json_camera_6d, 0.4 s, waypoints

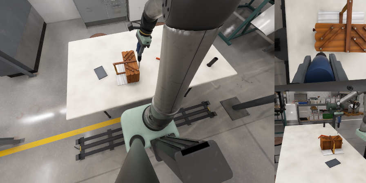R 11 -260 602, -25 46 85, -32 -87 38, 34. Base. Camera 799, 0 -40 -91
{"arm": {"position": [0.011, -0.260, 0.602], "rotation": [-0.914, 0.174, -0.366, -0.318, -0.868, 0.381], "gripper": 0.034}, "base": [0.000, 0.000, 0.000]}

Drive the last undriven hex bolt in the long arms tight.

{"arm": {"position": [0.006, -0.255, 0.605], "rotation": [-0.916, 0.169, -0.364, -0.312, -0.870, 0.381], "gripper": 0.024}, "base": [0.000, 0.000, 0.001]}
